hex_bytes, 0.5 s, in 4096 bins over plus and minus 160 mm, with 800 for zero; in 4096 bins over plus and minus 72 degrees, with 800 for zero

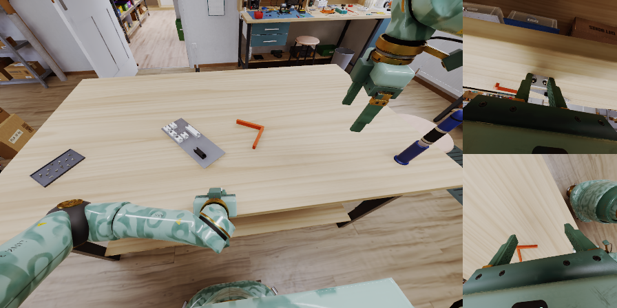R 292 247 329, 0 100 0, -23 0 -97, 95. L -46 503 239, -4 71 70, -100 -1 -5, 31. Base. Camera 520, 0 78 63, 100 0 0

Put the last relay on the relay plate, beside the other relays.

80080080080080080023B77F80C76C800800800FFF800800800
